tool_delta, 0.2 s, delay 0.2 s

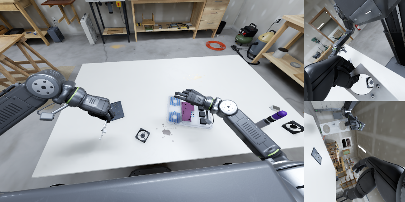R 150 448 348, -47 59 66, -79 -61 -3, 54, tips 13 6 105, 20 72 106, 5 73 105, -8 34 55, -18 33 49. L -173 379 188, 6 100 0, -99 6 10, 0, tips 14 -40 101, 19 -45 104, 5 -44 103, -8 -36 47, -18 -35 43. Base. Head -6 54. Camera 1448, 0 81 59, 100 0 0

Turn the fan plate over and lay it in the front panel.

R532515489472491470463t502531494i499485498m500485497r500500497l500500498 L429413482511502512501t501494497i499504498m500502499r500500501l500500500 B500500500 E500500
